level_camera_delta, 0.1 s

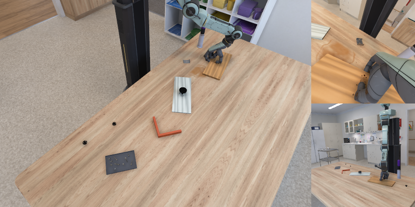R 424 939 1149, 4 96 -27, -83 18 53, 23, tips 23 27 128, 22 85 131, 8 53 79, -13 49 71. Base. Camera 945, 0 78 63, 100 0 0

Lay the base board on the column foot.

R498495500500500500485t501512497i502486495m500500497r500501497
